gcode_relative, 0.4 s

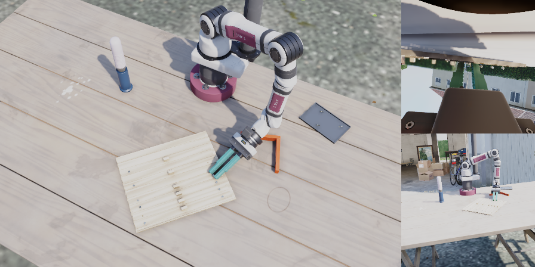R 337 174 22, 85 -37 -38, 39 92 -1, 13. Camera 862 392 1091, -49 -25 -83, -46 89 0

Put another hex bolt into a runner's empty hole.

G91 G1 X-1.6 Y2.0 Z15.3 A0.9 B0.4 C0.0 S12.5
